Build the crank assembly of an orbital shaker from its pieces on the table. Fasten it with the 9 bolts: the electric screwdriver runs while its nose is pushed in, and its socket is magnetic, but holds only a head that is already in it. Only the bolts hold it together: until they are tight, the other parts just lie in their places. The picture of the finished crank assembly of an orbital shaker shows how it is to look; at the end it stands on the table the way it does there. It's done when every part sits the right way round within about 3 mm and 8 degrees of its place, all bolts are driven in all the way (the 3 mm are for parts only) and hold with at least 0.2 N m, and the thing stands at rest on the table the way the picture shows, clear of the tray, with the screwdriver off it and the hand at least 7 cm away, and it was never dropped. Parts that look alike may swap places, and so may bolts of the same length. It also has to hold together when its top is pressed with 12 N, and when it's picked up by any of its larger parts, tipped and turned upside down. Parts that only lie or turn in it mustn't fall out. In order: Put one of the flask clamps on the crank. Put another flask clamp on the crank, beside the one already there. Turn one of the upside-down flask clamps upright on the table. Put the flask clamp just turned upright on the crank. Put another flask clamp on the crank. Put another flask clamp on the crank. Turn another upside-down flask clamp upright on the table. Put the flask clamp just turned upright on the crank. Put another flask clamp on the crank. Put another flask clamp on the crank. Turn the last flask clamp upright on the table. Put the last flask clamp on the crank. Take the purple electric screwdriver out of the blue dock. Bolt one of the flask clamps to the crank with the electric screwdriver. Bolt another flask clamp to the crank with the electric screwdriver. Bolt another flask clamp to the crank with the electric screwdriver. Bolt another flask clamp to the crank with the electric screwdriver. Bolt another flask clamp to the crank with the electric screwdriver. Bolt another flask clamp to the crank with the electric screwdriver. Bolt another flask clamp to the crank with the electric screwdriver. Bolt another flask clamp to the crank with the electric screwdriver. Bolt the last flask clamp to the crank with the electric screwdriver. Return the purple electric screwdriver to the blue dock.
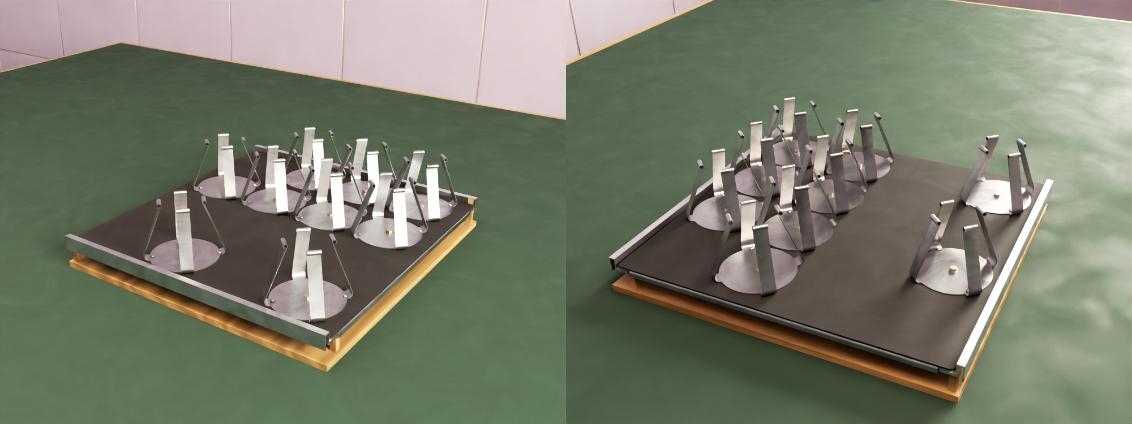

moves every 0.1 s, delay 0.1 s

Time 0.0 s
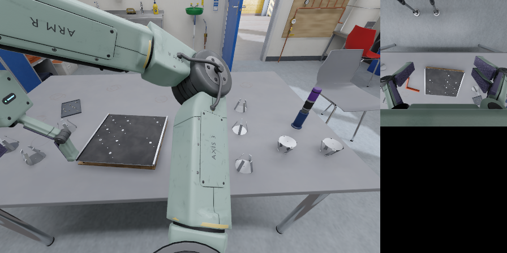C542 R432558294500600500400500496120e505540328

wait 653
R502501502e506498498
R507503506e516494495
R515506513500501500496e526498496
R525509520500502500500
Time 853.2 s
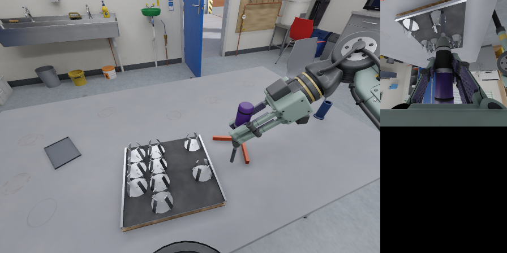C542 R530570325427569499499498400032e587564244

B514459501
B513460500
B512462500
B511465500
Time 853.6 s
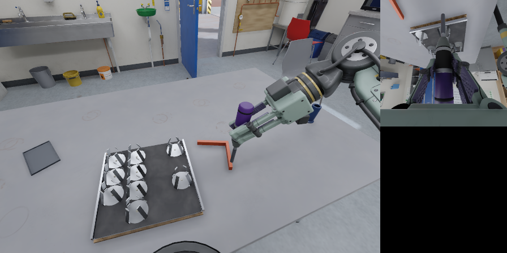C542 R530570325427569499499498400032e588564244

B511468500
B510471500
B508475500
B507478500
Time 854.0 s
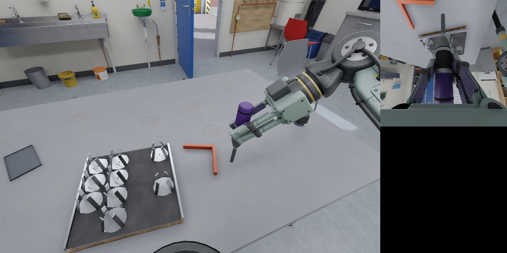C542 R530570325427569499499498400032e587564244

B506483500
B504487500
B503491500
hold
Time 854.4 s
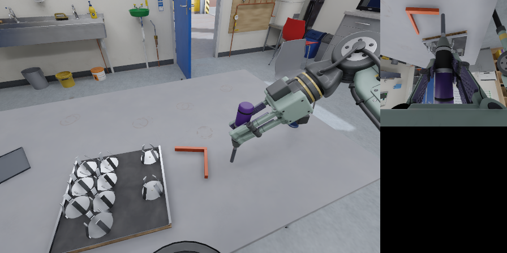C542 R530570325427569499499498400032e587564244

hold
hold
hold
hold
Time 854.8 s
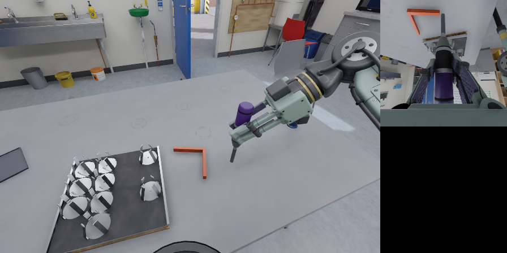C542 R530570325427569499499498400032e588564244

hold
hold
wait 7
R503499503500502500500
R508499506500504500500
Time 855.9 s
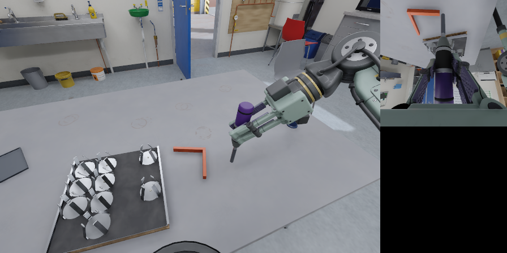C542 R530570326427569499499498400032e587564244

R516500512500508500500
R524501519500513500500
R531501524500516500500
R535500526500518500500
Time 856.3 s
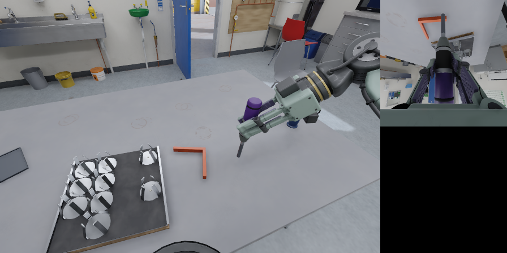C542 R538571332428569510485498401032e587563243

R536500526501519500500
R538501526501520500500
R536501527500520500500
R534500527500519499500
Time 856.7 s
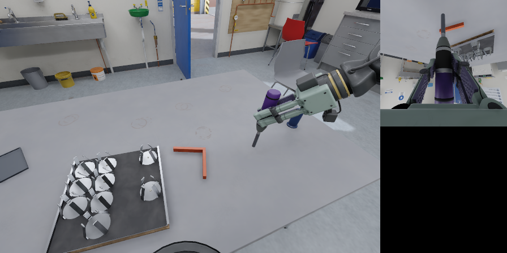C542 R553571343433568529458498409032e587562241

R534501527500519499500
R536502528500519500500
R536502528501520500500
R535500528501520499500
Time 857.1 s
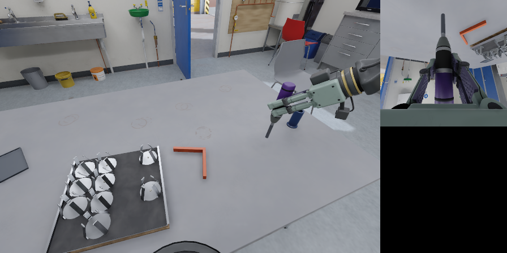C542 R568572355444569546435497424032e586559242

R535499528500519499500
R536499528500519500500
R536500527501520500500
R536500526501520500500
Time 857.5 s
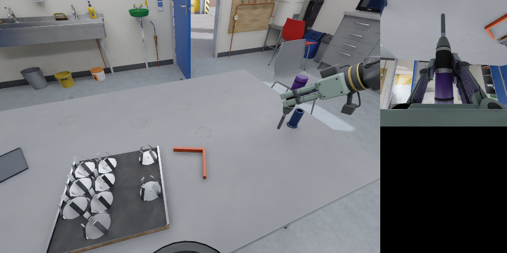C542 R584572367459569560417498445032e585555246

R535500527500520499500
R534501527500519499500
R535501525501520500500
R535500525501520500500
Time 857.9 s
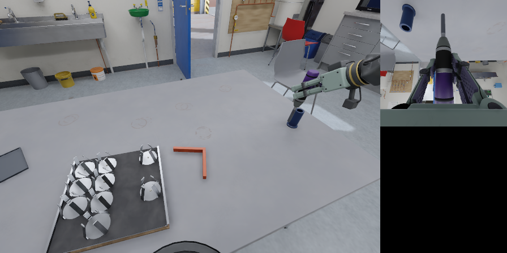C542 R599573378477569569405498470032e584551252

R534499527500519499500e495493522
R534498526500519499500
R534499524501519500500
R533499523501518499500
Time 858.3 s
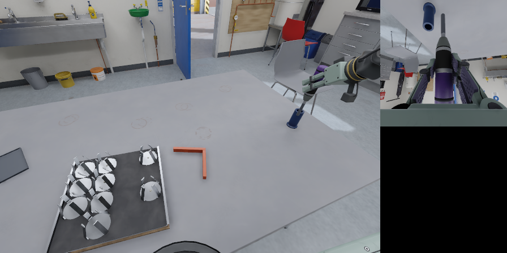C542 R614574389497569572400498498032e582549261

R525500520500514499500
R515499514500509499500
R508499507
hold
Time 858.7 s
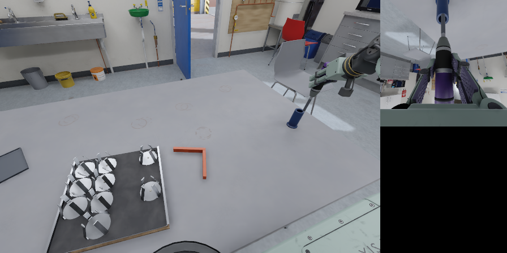C542 R623574396510569572401498515032e579547271

hold
R499499500
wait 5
R500499500
hold
hold
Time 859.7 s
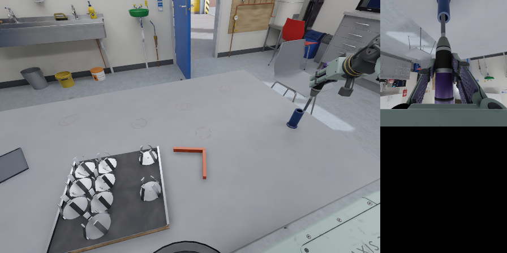C542 R624574396510569572401499515032e579547272

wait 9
R500500503
R500503509
R500511513
R501522514500501500500
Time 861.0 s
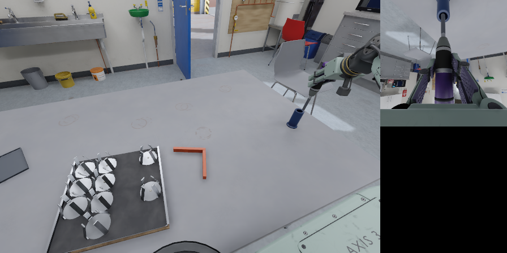C542 R624576399510569572401499515032e579548274

R501530510
R499534505
R499530500
R499522499
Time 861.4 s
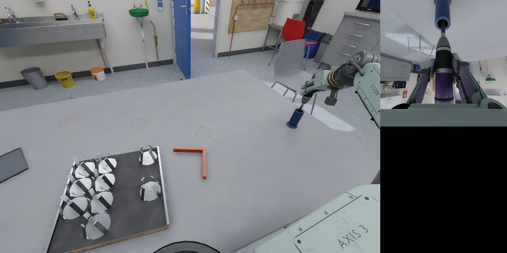C542 R624589403511569572401499516032e580554277

R500515499
R500511499
R501508499
R501506499
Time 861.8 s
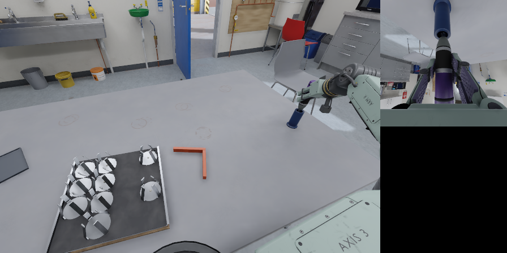C542 R624596402511569572401499516032e581557276

R500507499
R500507499
R500506500
R500505500
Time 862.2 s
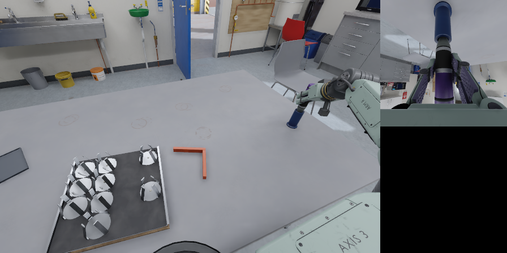C542 R624599402511569572401499516032e581558275

R499503499
hold
hold
hold
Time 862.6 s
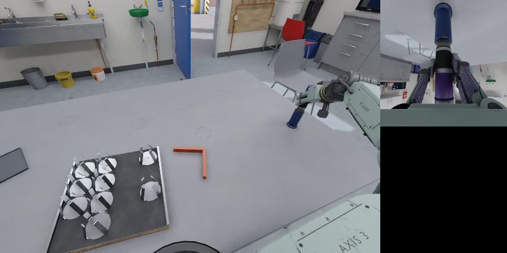C542 R624600402511568572401499516032e582559275

hold
R500500499500500501520
hold
hold
R500501500
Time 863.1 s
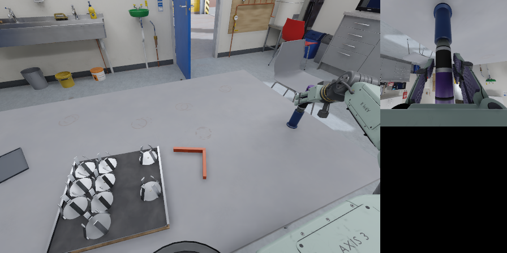C542 R624600402511568572401498516047e582559275

R500501500500500500503
R499498498
R499495495500500500507
R499489489
